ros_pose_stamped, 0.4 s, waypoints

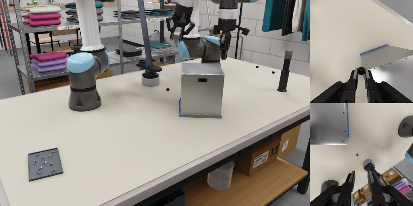R 243 -23 304, -33 -1 -94, -59 -78 21, 30. L 419 107 239, 1 0 -100, 47 -88 0, 15. Camera 1220 -865 521, -74 54 -39, 59 81 0
right_pose: {position: {x: 0.2427, y: -0.0232, z: 0.3042}, orientation: {x: 0.930, y: -0.327, z: -0.155, w: 0.061}}
right_gripper: {position: 0.0300}
left_pose: {position: {x: 0.4190, y: 0.1069, z: 0.2387}, orientation: {x: 0.970, y: 0.242, z: 0.004, w: 0.001}}
left_gripper: {position: 0.0149}

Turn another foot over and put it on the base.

right_pose: {position: {x: 0.1605, y: 0.0043, z: 0.2743}, orientation: {x: 0.949, y: -0.301, z: -0.091, w: 0.036}}
right_gripper: {position: 0.0330}
left_pose: {position: {x: 0.4030, y: 0.0807, z: 0.2390}, orientation: {x: 0.966, y: 0.259, z: 0.001, w: 0.003}}
left_gripper: {position: 0.0113}
